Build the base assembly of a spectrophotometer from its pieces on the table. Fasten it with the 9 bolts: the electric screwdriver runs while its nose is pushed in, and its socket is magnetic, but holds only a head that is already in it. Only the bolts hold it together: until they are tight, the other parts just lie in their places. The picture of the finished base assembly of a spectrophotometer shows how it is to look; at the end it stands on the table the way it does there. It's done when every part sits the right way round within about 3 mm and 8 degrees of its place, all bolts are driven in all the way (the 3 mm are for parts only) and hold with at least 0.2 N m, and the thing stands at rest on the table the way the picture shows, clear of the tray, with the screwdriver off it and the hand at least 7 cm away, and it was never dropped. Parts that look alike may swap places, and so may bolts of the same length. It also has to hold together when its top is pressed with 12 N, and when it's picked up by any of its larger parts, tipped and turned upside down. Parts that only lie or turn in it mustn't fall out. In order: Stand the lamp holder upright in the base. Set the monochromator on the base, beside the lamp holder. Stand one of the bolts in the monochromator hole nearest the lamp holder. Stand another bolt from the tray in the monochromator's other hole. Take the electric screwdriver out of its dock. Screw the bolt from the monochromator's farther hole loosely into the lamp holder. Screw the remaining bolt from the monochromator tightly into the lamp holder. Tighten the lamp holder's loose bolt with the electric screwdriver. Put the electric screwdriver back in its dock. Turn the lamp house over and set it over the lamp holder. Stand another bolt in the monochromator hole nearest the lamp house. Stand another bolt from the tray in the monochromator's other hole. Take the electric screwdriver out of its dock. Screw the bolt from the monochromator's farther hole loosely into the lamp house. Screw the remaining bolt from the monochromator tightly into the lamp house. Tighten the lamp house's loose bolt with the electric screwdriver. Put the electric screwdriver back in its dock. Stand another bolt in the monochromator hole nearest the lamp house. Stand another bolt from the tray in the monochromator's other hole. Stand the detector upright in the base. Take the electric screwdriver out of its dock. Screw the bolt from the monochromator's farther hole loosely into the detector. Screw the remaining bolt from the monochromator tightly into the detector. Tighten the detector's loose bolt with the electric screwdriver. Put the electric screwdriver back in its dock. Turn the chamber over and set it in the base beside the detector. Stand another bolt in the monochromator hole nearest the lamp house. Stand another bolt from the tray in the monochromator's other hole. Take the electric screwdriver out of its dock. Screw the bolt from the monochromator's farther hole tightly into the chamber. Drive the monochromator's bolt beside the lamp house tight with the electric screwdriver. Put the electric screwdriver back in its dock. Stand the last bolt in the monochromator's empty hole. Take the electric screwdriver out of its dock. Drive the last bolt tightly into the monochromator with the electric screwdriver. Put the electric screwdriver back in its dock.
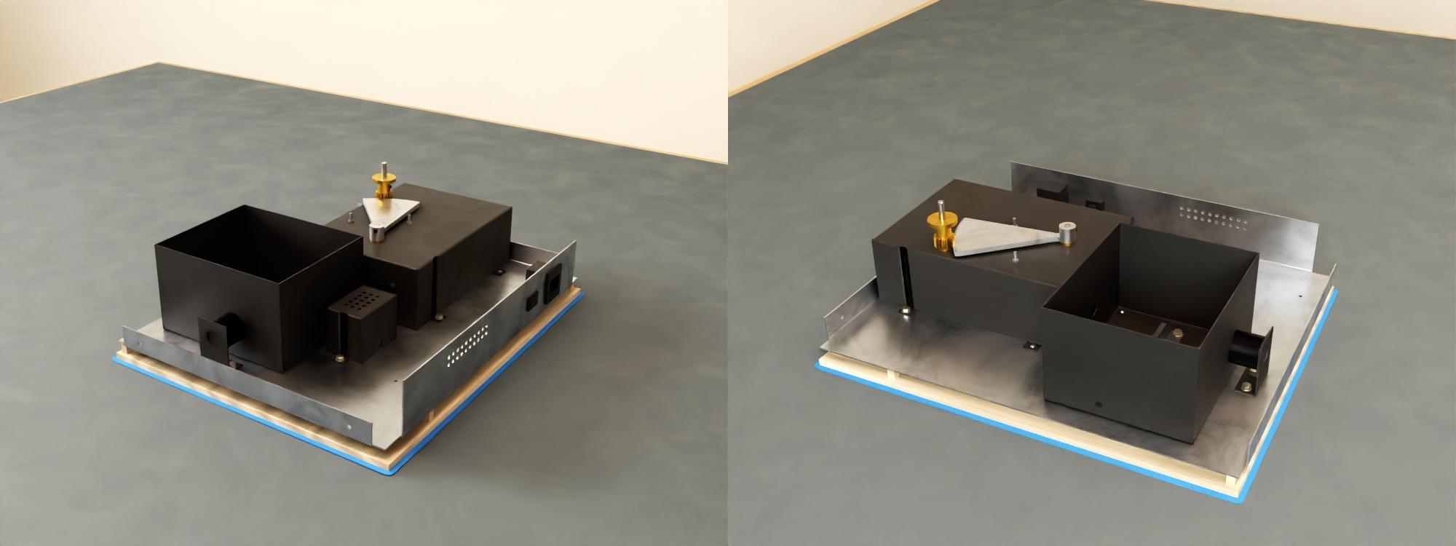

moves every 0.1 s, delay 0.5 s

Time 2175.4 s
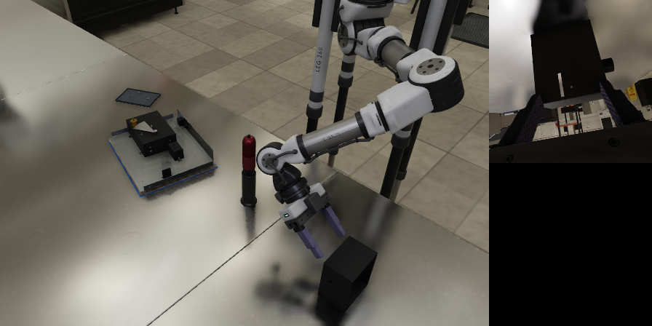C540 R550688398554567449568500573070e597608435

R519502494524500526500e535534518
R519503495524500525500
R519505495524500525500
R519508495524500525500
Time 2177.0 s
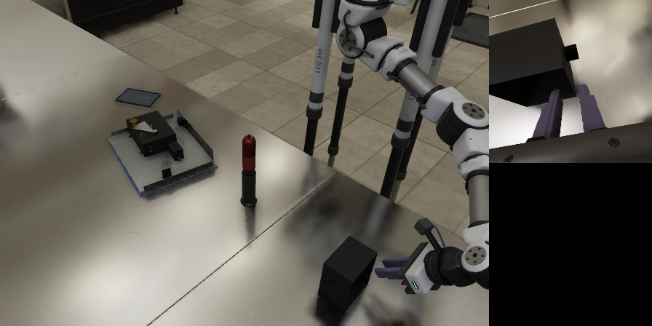C540 R577699390448570548568500573022e627642449

hold
hold
hold
hold
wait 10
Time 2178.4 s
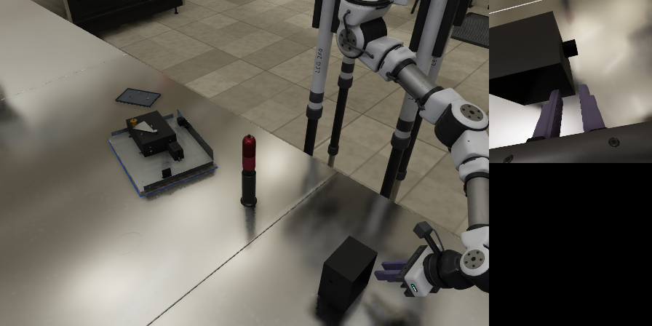C540 R577700390448571548568500573022e626643449

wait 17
R499501501
R497503502
R495507505
R493510508
R491513510
R489515511
R488516511
R489514510
R492512509
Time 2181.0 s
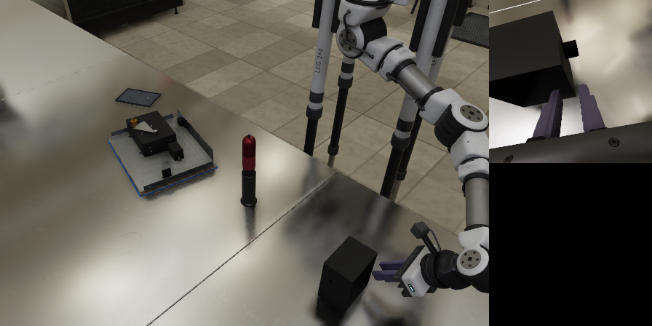C540 R576701391448571548568500573022e626644449

R494509506
R496506503
R497503502
hold
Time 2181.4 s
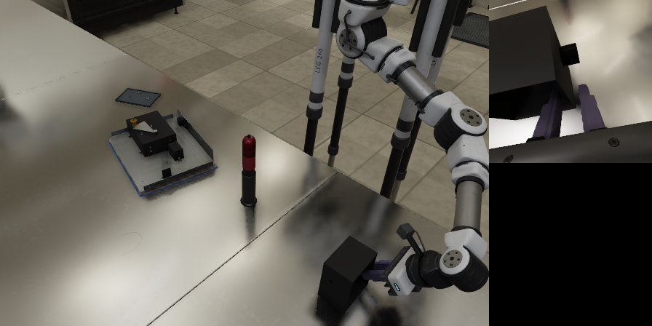C540 R571708395448571548568500573022e628648452

hold
R500500500
hold
hold
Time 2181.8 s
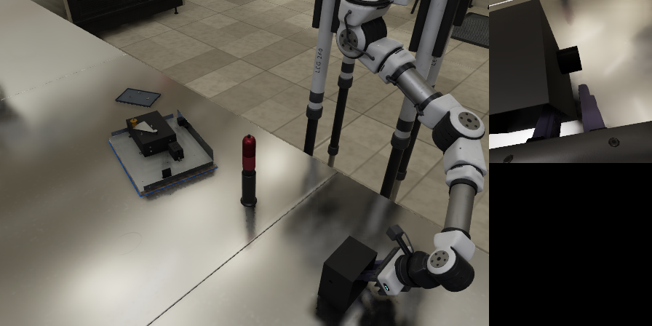C540 R568712398448571548568500573022e628651453

hold
hold
hold
R500500500499500500478
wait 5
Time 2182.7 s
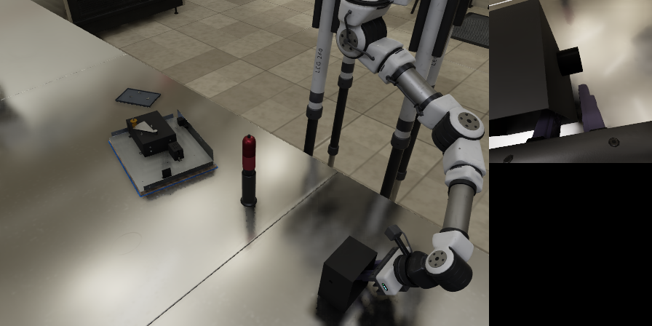C540 R568712399448571548568500573022e628651453

hold
hold
hold
hold
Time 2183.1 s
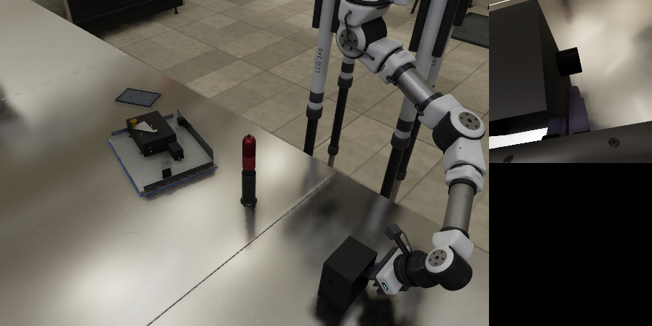C540 R568712399448571548568500573001e629651454

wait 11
R500497500
R500494500
R500490500
R500488500
R500489500500500501500
R501493500
R501496500
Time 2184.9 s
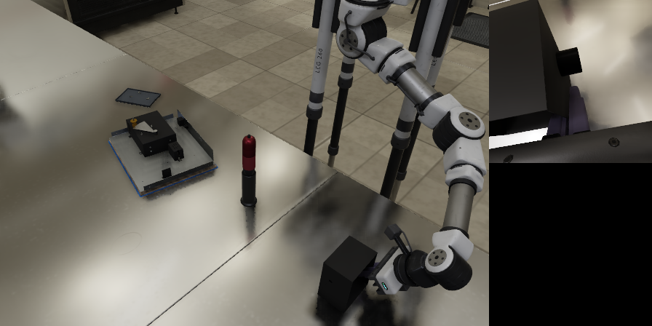C540 R568712399448571548568500573001e629651453

hold
hold
hold
hold
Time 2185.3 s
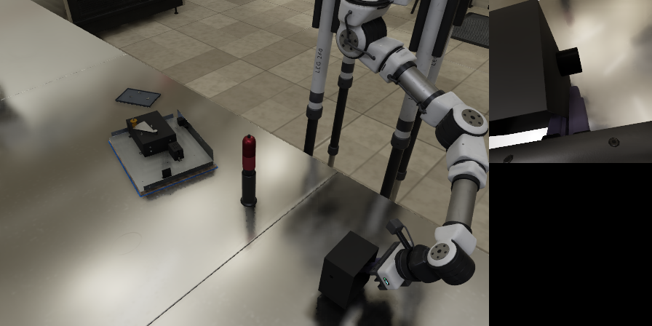C540 R568708399448571548568500573001e630649454

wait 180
R500498500
R500496500
R500494500
R500493500
R500493499500500501500
R500494500
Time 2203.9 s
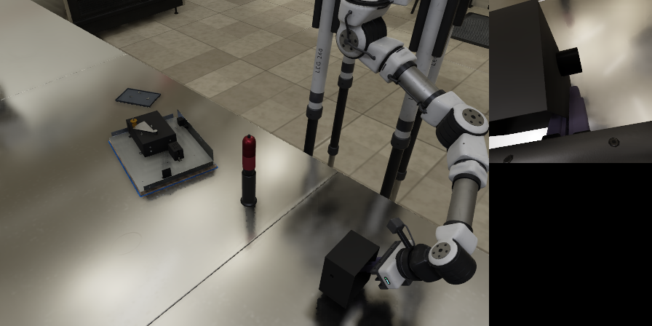C540 R568707399448571548568500573001e630649454

R500495500
hold
R500498500
hold
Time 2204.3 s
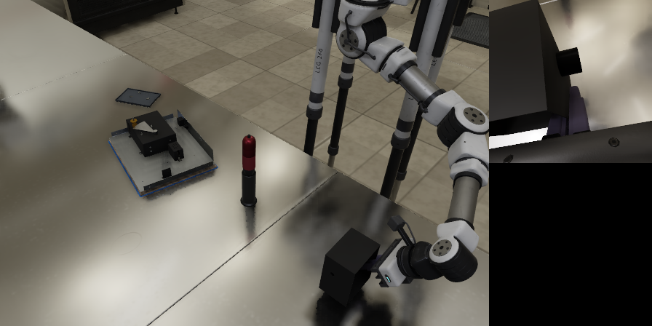C540 R568705399448571548568500573001e631648454

hold
hold
hold
hold
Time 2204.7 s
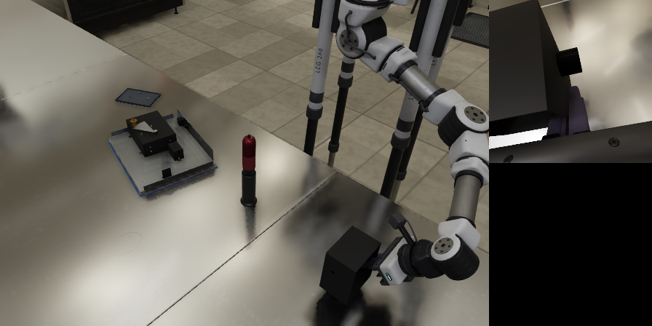C540 R568704399448571548568500573001e631647454

hold
B495498499
B484492498
B470485497
B460479496
B458478495
B464481496
B476488497
hold
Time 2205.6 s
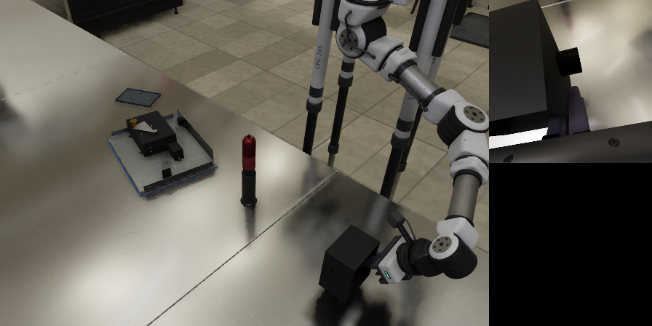C540 R568704401448571548568500573001e631647457

hold
hold
hold
hold
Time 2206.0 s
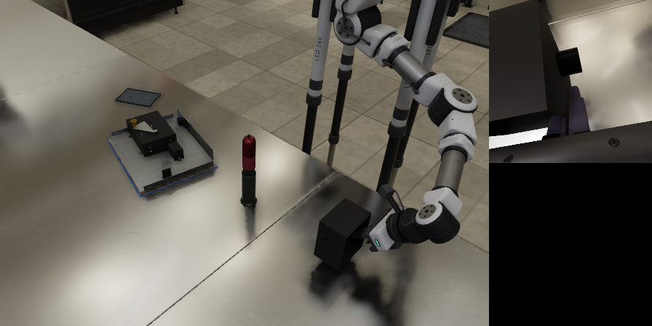C540 R568703422449571548569501572001e632647476

hold
hold
hold
hold
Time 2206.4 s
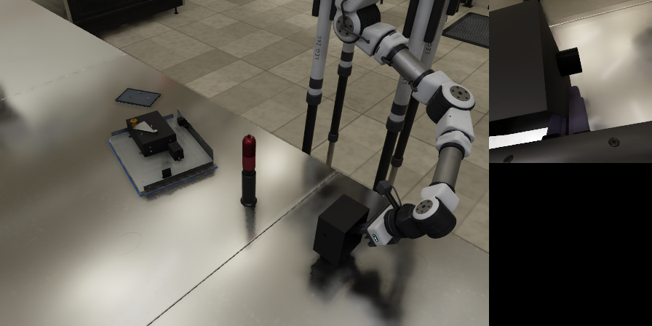C540 R568704424449571549569500572001e632647478

hold
hold
hold
hold
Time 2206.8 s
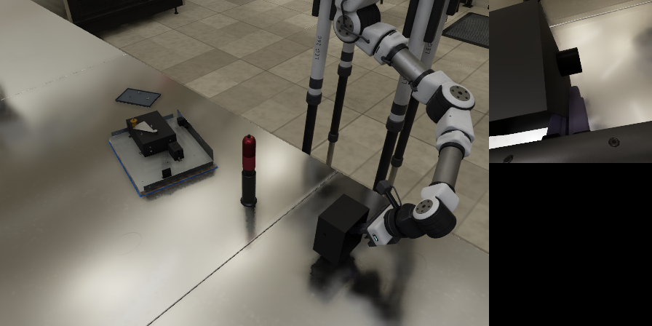C540 R568704424449571549569500572001e632647478

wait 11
R496496502498501501500
R491492504495502501500
R484485507492504502500
R477479509489505502500
R473475512487506502500
R471474514486507502500
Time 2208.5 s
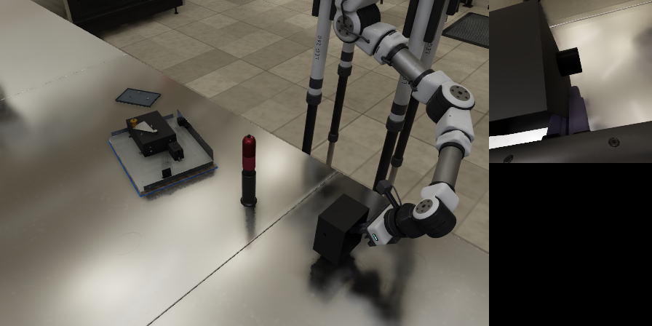C540 R568704424449571549569500572001e632647478

R470472514486508502500
R471471513487508502500
R470471512488509502500
R470472512488509502500
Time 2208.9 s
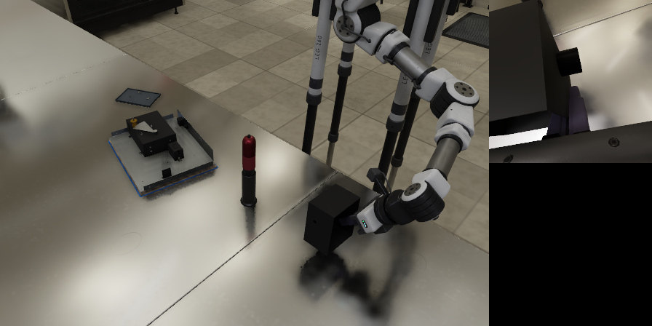C540 R561698427450575543573509568001e635645480

R470472512488509502500
R471472513489509501500
R471472513490509501500
R470473514490509501500
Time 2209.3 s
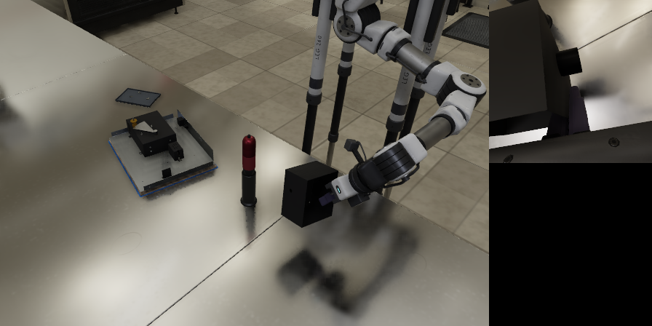C540 R548686432454583532580523555001e637640480

R470473513490509501500
R470473513490510501500
R470472513491510501500
R470472514491510501500
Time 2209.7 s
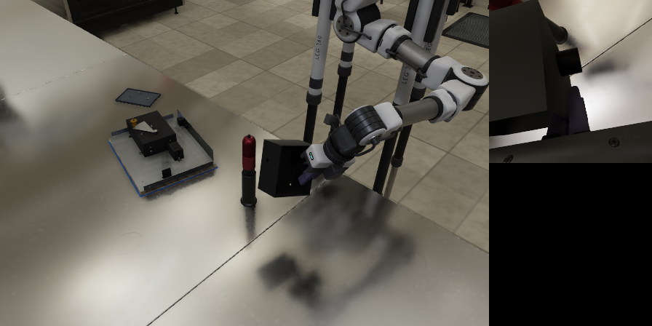C540 R535674438457588522586533539001e634633476

R470474514491510502500
R468478515491510502500
R466487514491511502500
R466497514491511502500
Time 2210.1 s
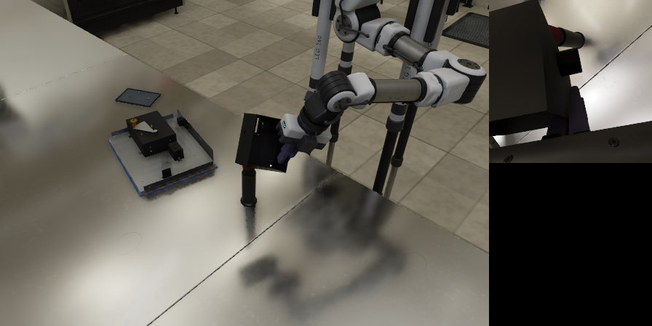C540 R521663443460590514591537520001e627625470

R466507514491511502500
R466514515491511502500
R466518515491511502500
R466518515490511502500
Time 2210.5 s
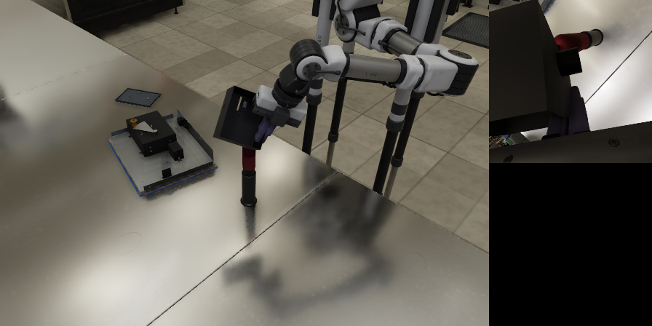C540 R510653449460591508592540503001e617617465

R467517515490511503500
R467517515491511503500
R467519514490511503500
R468519514490510503500
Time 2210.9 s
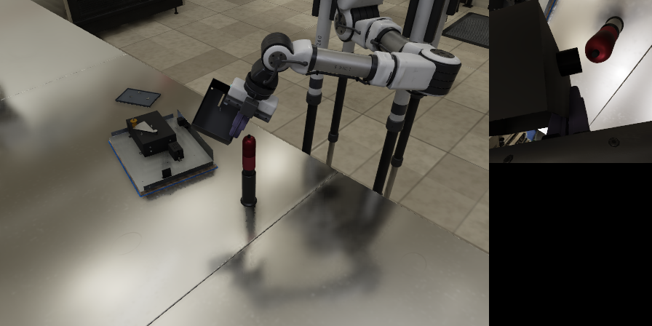C540 R492655455460591501589540479001e605616461

R467518515490510503500
R466517516489510504500
R466518515488510504500
R466519514488510503500
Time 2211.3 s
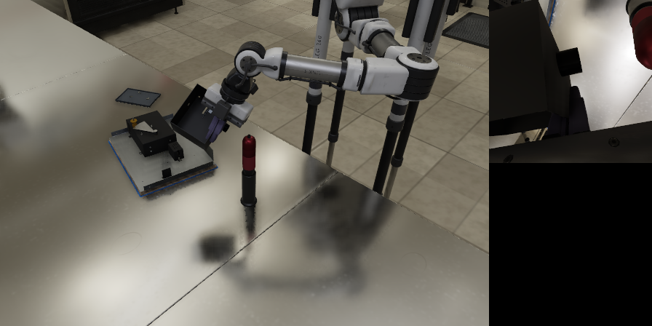C540 R477663462457590494583537459001e593617459

R466518513487509503500
R467517513486509503500
R466517514486509503500e465510508
R466517515486508503500
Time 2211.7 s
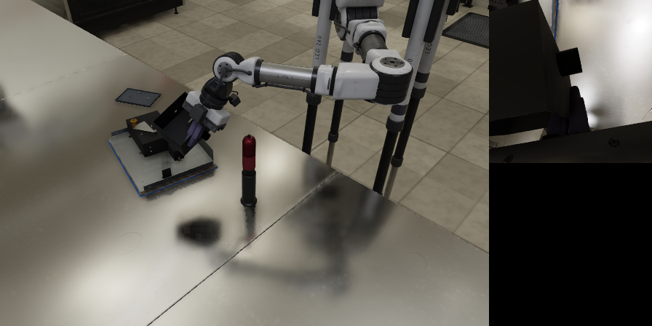C540 R462671468452586486574532441001e579619458

R469516513486507503500
R473512511487506503500
R481509508491505502500
R488506505494503501500
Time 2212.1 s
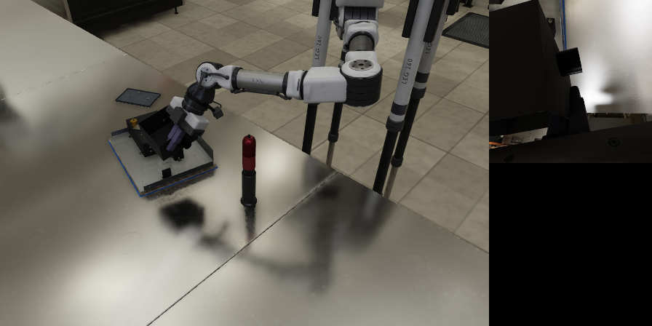C540 R447680474446581476563520425001e564621460

R495503502
R498500501
R500498499
hold
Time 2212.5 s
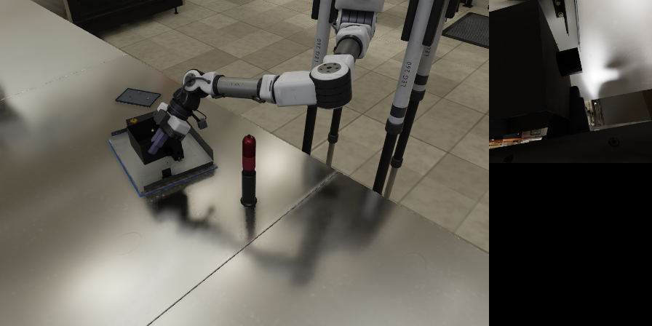C540 R433687479440572466554505416001e549625464

hold
hold
hold
hold
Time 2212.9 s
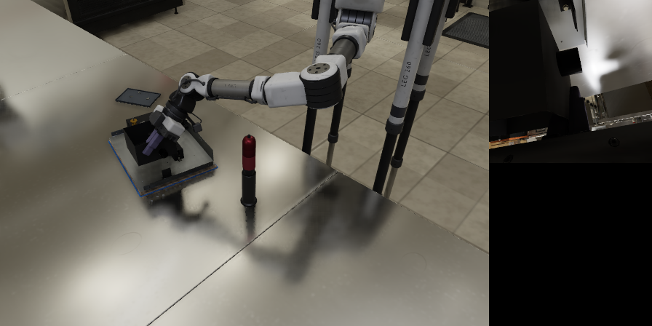C540 R430689481439570463552500414001e546626465

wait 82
R500500500501500499500
R499502500
R498505500
R498510500
R499516499
R500521499
R501521500
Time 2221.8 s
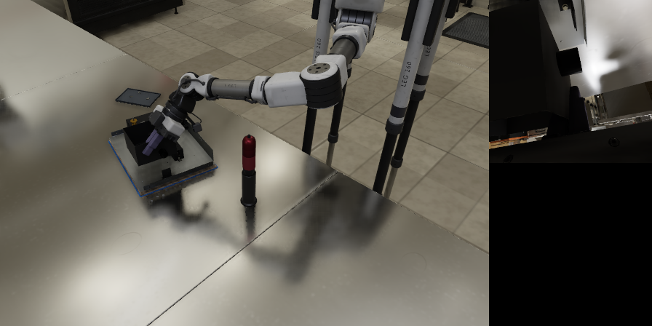C540 R430689481439570463552500414001e546626465

R501518500
R501514500
R501509499
R501504500
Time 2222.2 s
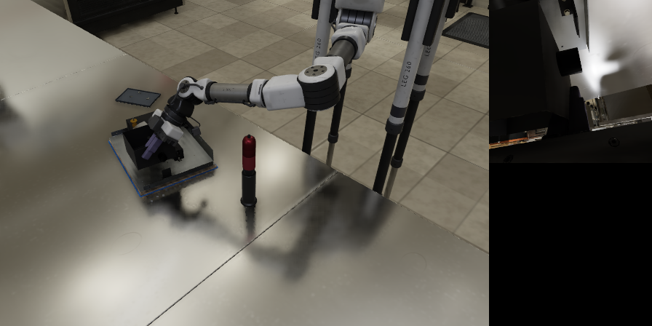C540 R429694480439571464552500414001e544629466

R501502500501500500500
hold
hold
hold
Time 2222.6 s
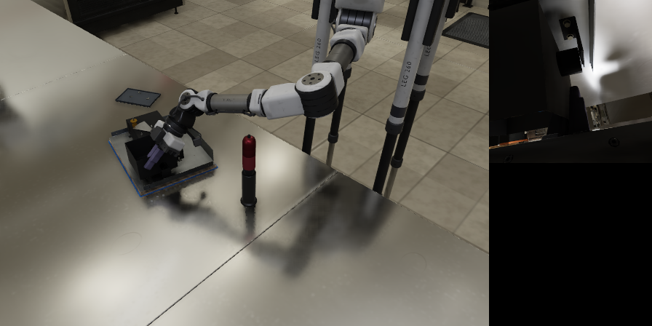C540 R429702480439571464552500414001e544633467

hold
hold
hold
hold
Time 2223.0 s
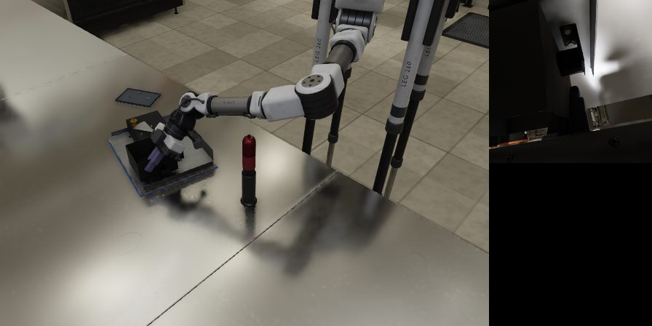C540 R429704480439571464552501414001e544634467

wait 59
R499498500500500501500
hold
hold
hold
hold
hold
hold
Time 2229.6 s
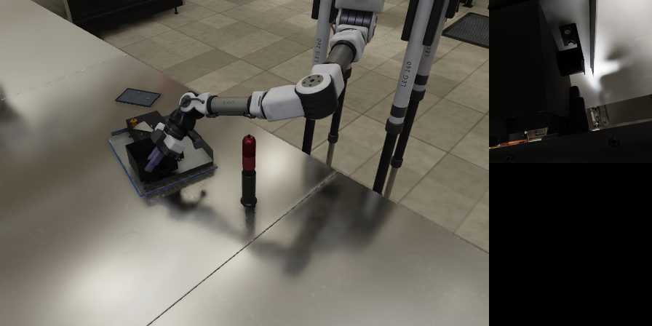C540 R429703479439570464552501414001e544634467

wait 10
R501499501
R502500501
R502500501
hold
hold
hold
hold
hold
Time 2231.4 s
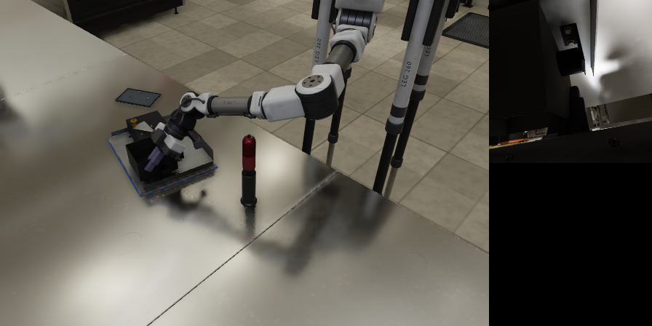C540 R429704480439570464552501414001e544635467

hold
hold
hold
hold
hold
hold
hold
hold
hold
R500499500
hold
hold
R500499500
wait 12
R500501500
R500504500
R501505500e501508500
R500499500e500500500
hold
hold
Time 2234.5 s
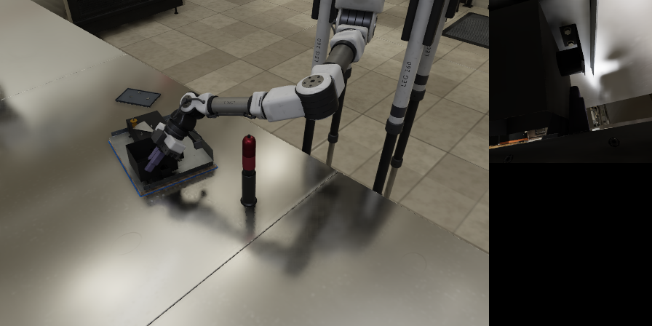C540 R429704480439570464552501414001e544635467

hold
hold
hold
hold
